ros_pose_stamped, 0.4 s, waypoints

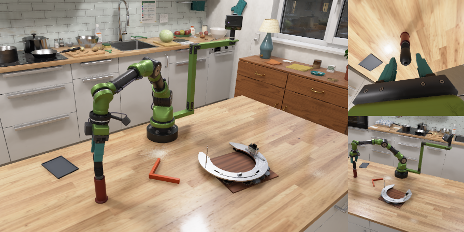R 277 -480 204, -4 -15 -99, 97 -26 0, 52. Camera 1101 -796 747, -71 56 -42, 61 79 3
pose: {position: {x: 0.2773, y: -0.4799, z: 0.2040}, orientation: {x: 0.790, y: 0.608, z: -0.063, w: 0.047}}
gripper: {position: 0.0520}

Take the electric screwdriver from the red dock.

pose: {position: {x: 0.2783, y: -0.4796, z: 0.1875}, orientation: {x: 0.790, y: 0.607, z: -0.063, w: 0.049}}
